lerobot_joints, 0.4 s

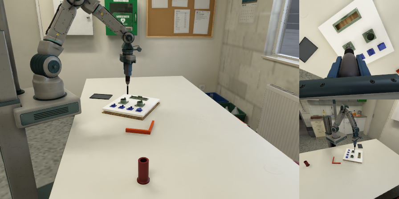R joints -20 27 -30 108 22 49 -23, 539 -17 235, 2 5 -100, 4 -100 -5, 34. Torso joints 546. Base. Camera -253 -1186 569, 60 72 -34, 77 -64 2
{"j1.pos": -20.2, "j2.pos": 27.3, "j3.pos": -29.8, "j4.pos": 108.1, "j5.pos": 21.6, "j6.pos": 49.1, "j7.pos": -23.4, "grip.pos": 31, "t1.pos": 546.3, "forward.pos": 0.0, "left.pos": 0.0, "turn_left.pos": 0.0}

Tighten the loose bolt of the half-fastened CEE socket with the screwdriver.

{"j1.pos": -23.5, "j2.pos": 29.2, "j3.pos": -32.4, "j4.pos": 107.9, "j5.pos": 20.9, "j6.pos": 48.3, "j7.pos": -13.4, "grip.pos": 22, "t1.pos": 546.4, "forward.pos": 0.0, "left.pos": 0.0, "turn_left.pos": 0.0}
